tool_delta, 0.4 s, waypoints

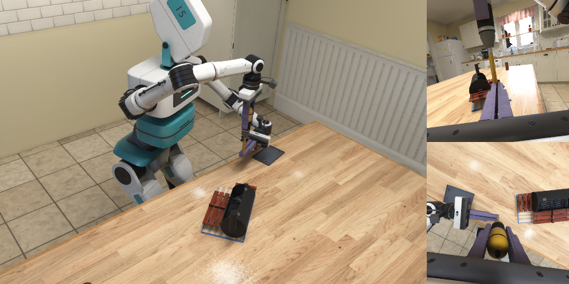R 186 822 1389, 1 100 -1, -48 0 -88, 36. L 184 980 1398, -48 0 -88, -88 0 48, 3. Base. Camera 1094, 3 55 83, 100 -6 0

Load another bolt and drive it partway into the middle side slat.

R499501497500499500490 L502500500500501500503 B500500500
